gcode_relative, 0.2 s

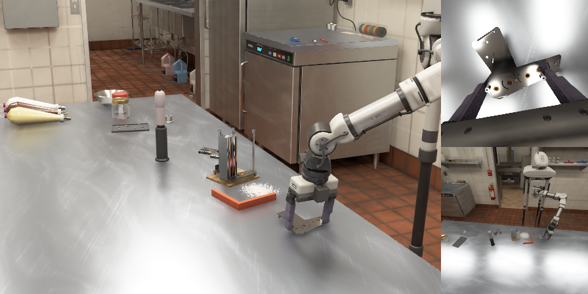R 735 150 24, 5 -15 -99, -100 -8 -4, 99. Base. Camera 1420 1350 648, -34 -89 -30, -93 36 -1

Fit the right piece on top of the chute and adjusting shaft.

G91 G1 X0.2 Y-5.2 Z30.4 A0.0 B0.0 C0.0 S88.9
